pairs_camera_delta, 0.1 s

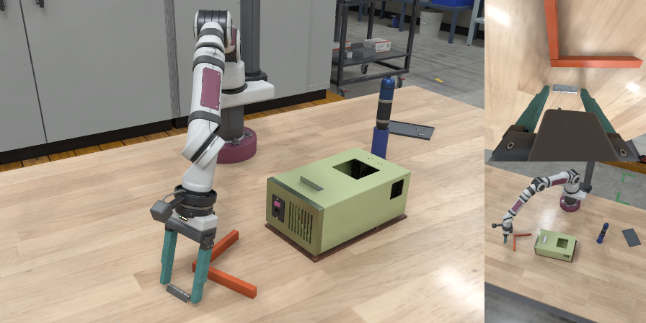R -104 211 856, -17 96 24, 77 28 -57, 63. Camera 583, 0 -90 -44

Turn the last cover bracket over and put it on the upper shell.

position x=+0 y=+3 z=+1 grip=-8
